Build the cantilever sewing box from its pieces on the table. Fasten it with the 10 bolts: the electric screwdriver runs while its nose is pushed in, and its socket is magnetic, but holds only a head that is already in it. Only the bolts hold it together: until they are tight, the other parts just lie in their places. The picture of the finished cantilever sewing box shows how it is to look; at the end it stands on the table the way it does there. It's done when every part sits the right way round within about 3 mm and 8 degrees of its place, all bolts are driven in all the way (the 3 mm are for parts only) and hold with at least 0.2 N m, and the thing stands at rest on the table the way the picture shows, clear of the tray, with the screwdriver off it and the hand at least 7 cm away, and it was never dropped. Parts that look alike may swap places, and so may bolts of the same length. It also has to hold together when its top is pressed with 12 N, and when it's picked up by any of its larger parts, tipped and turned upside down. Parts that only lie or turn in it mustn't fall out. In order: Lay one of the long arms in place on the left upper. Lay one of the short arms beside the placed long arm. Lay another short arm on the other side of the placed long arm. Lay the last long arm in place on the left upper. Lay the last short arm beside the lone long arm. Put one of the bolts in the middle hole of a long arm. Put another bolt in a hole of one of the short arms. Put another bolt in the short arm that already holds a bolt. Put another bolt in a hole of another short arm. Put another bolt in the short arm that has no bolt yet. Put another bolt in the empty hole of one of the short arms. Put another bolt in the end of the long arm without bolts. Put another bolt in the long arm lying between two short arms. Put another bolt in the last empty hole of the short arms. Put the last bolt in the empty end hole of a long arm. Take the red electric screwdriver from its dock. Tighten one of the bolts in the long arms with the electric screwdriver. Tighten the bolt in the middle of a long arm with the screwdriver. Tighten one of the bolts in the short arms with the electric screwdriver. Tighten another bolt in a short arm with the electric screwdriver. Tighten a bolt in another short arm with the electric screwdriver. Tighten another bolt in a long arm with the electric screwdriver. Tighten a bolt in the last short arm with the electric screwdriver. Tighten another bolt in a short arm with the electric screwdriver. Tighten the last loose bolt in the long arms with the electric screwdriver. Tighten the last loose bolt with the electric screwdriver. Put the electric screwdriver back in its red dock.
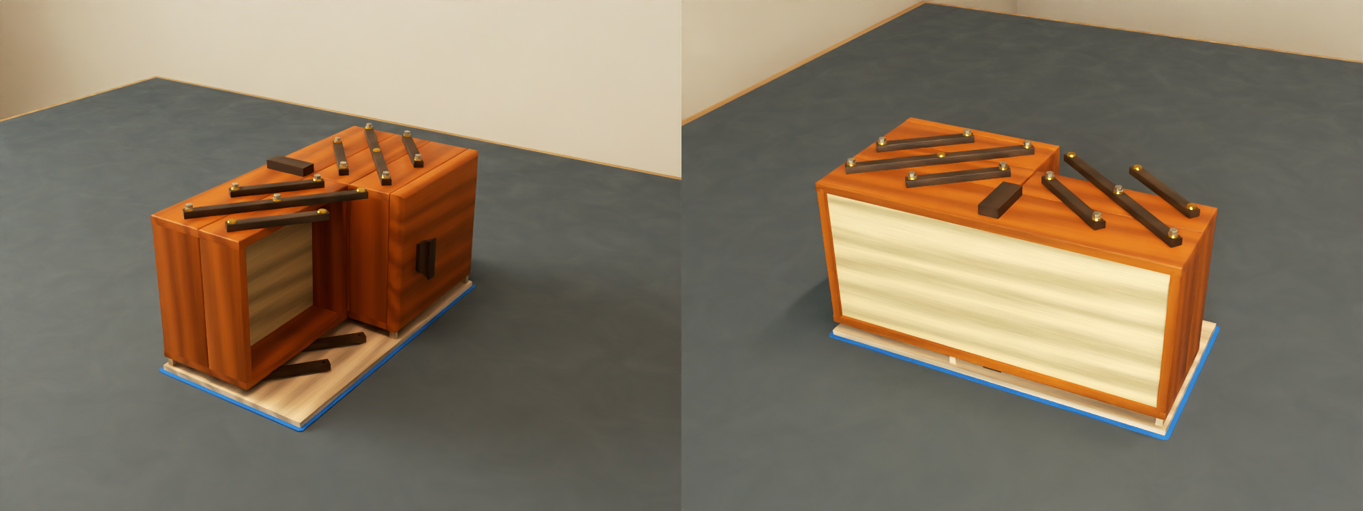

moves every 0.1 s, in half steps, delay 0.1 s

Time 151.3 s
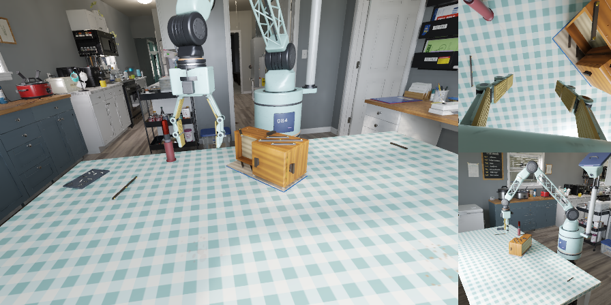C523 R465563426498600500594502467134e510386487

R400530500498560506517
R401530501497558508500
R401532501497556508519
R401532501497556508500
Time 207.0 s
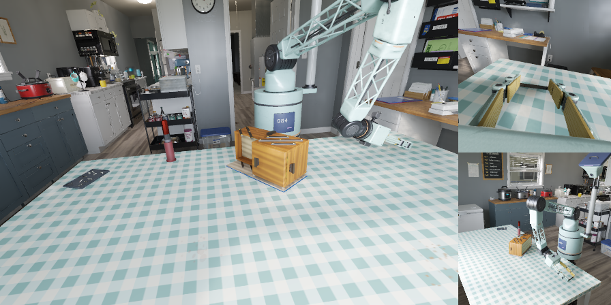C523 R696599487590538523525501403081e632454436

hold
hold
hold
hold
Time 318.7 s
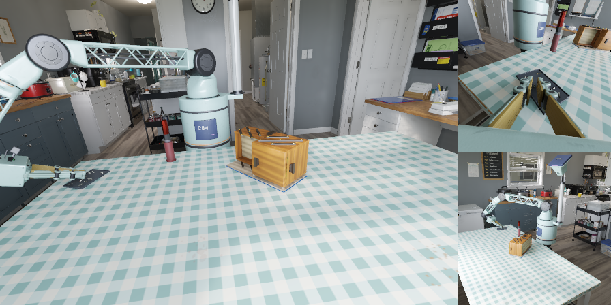C523 R337599452572543555561500421013e342483464

hold
hold
hold
hold
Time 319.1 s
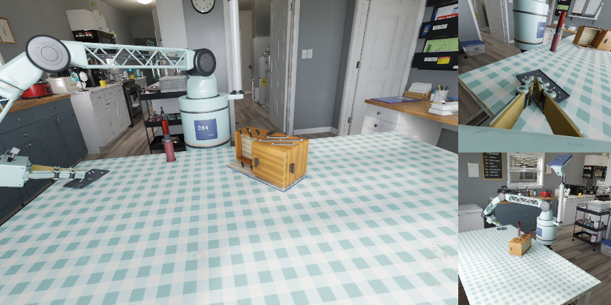C523 R337599452572542555561500421006e342483464

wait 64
R501500498
R501494498
R503482500
R504470501500502503500
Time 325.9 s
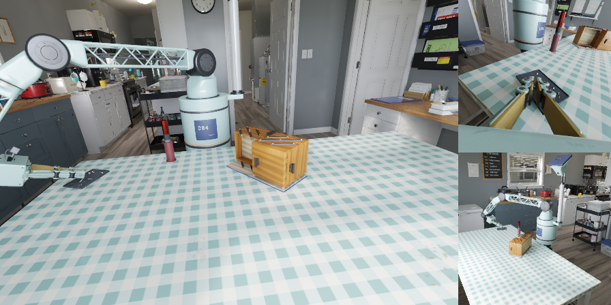C523 R338597452572543555561500421006e342481464

R519458501498502506500
R539448503495504511500
R561446504494504515500
R574450506495506518500
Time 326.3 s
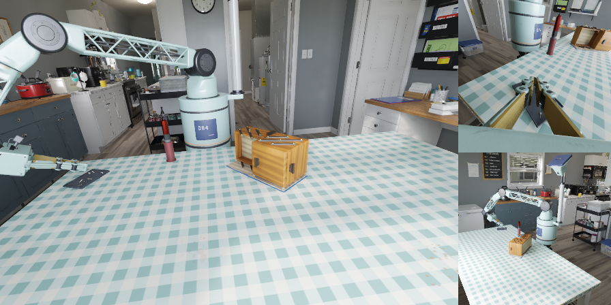C523 R346587453570549552559503419006e347460464

R583456504493506520500
R590458505492506521500
R596460506492506521500
R597462507492508521500
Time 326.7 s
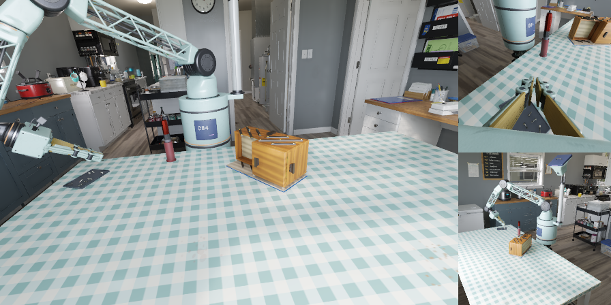C523 R366579455563561547554508416006e360431465

R599464506493508520500
R600464507493508520500
R600466507493508520500
R600468507492508519500
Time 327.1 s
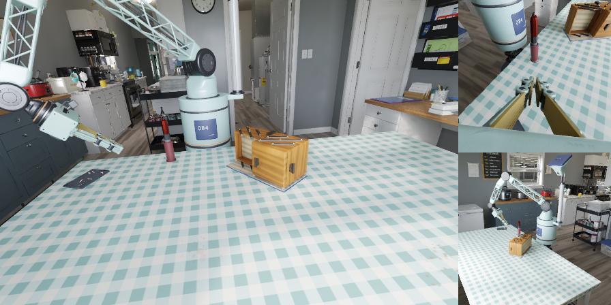C523 R391571457554575540547513413006e378407468

R601472505492508519500
R603474507495508518500
R603474507495508518500
R602472508493508517500
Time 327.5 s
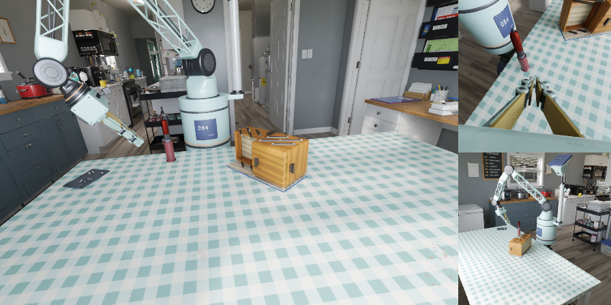C523 R410566458544583534541515410006e399388471

R601472510492506519500
R602474508492508519500
R605476508493508517500
R604478509493508517500
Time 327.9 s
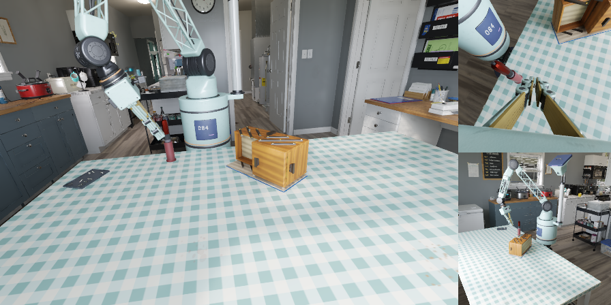C523 R433561460532591527534516407006e423373476

R600478507494506515500
R596478506494506515500
R593480504495506514500
R590482505494506513500
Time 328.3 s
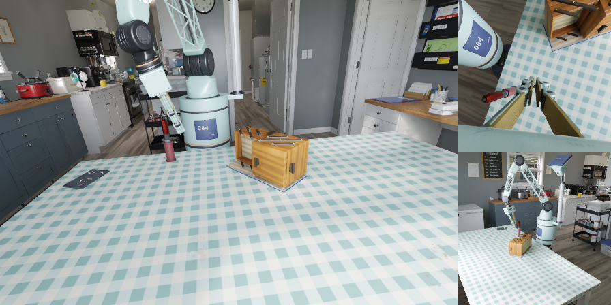C523 R454556462519596522527517405006e446364483

R585484504495506511500
R583484507495506511500
R580484505495506511500
R579486506495506511500
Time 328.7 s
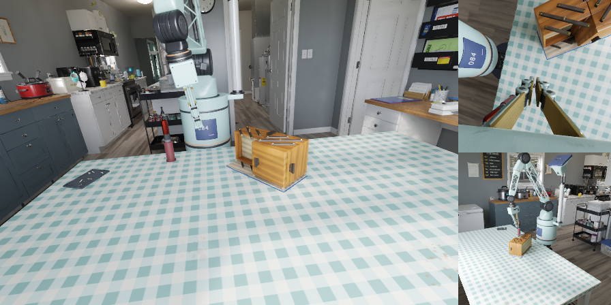C523 R474552464507598517520515403006e465358489

R579488506496506512500
R577492505498506510500
R577492505496506509500
R575492504495504511500
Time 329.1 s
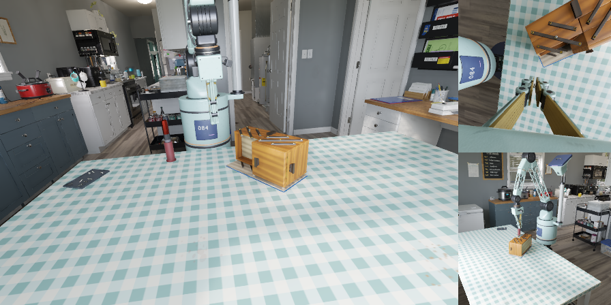C523 R489551465498599514515514402006e481356495

R577490505496504512500
R579494506496506512500
R580498505496506512500
R581500506496504512500
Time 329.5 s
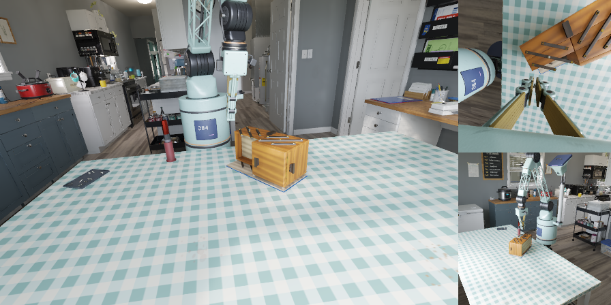C523 R506549467486599510509512401006e498357500

R584502505496504512500
R586504507496506512500
R583510507496506512500
R577520505496504509500
